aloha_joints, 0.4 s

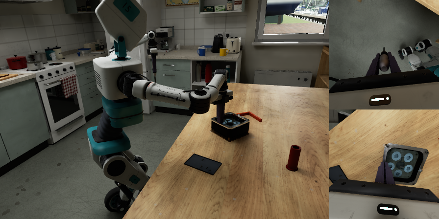R joints 77 53 -72 93 -99 96 -56, 501 -308 96, 3 -1 -100, 100 8 3, 3. L joints 111 69 -87 98 102 -112 16, 420 393 263, 0 -1 -100, -27 -96 1, 29. Torso joints 293. Base. Camera -238 -1196 650, 38 84 -39, 90 -43 -5
[1.940, 1.197, -1.510, 1.705, 1.772, -1.946, 0.283, 0.23, 1.344, 0.923, -1.264, 1.626, -1.724, 1.683, -0.977, 0.02, 0.293, 0.000, 0.000, 0.000]

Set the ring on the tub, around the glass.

[1.941, 1.196, -1.509, 1.704, 1.772, -1.948, 0.283, 0.00, 1.343, 0.921, -1.264, 1.611, -1.725, 1.681, -0.982, 0.00, 0.293, 0.000, 0.000, 0.000]
